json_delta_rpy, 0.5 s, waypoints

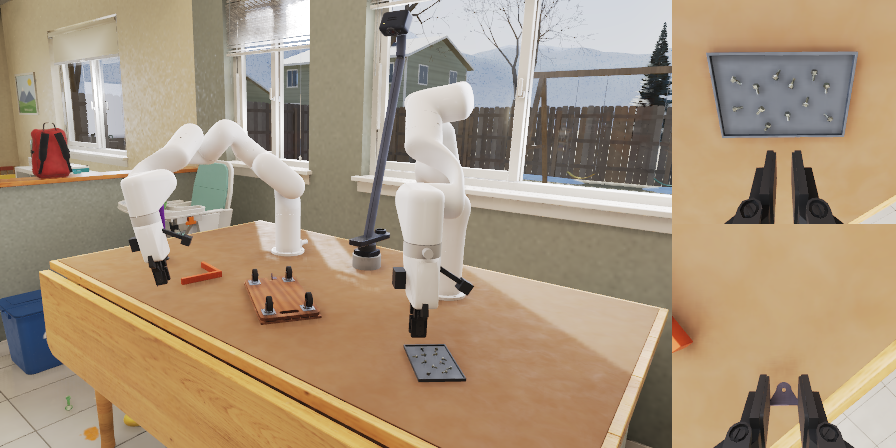R 632 -255 67, -14 14 -98, 70 71 0, 22. L 485 481 91, 0 0 -100, 73 68 0, 12. Camera 1305 929 500, -76 -62 -21, -64 77 2

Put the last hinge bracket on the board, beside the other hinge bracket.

{"right": {"position": {"x": -9.4, "y": 14.0, "z": 13.4}, "rotation": {"roll": 14.2, "pitch": 14.4, "yaw": -6.5}, "grip": 0.18}, "left": {"position": {"x": 0.1, "y": -0.1, "z": 0.0}}}
